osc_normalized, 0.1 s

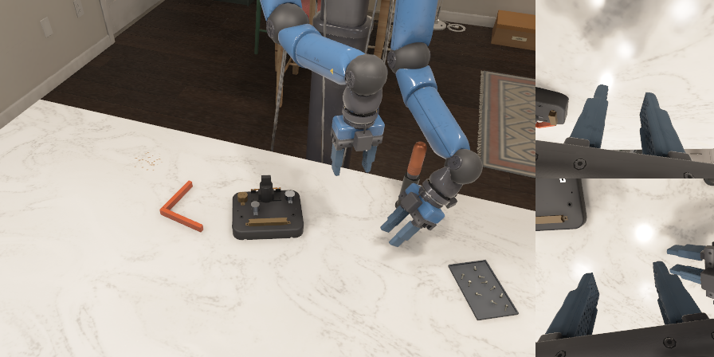R 436 205 1010, 0 0 -100, -58 82 0, 58. L 433 324 838, 37 -45 -81, 77 64 0, 36. Base. Camera 1206 360 1674, -67 -31 -68, -42 91 0

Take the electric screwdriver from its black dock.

[0.002, 0.033, 0.021, 0.000, 0.000, 0.000, -0.24, -0.003, 0.002, -0.003, 0.000, 0.000, 0.000, 0.24, 0.000, 0.000, 0.000]
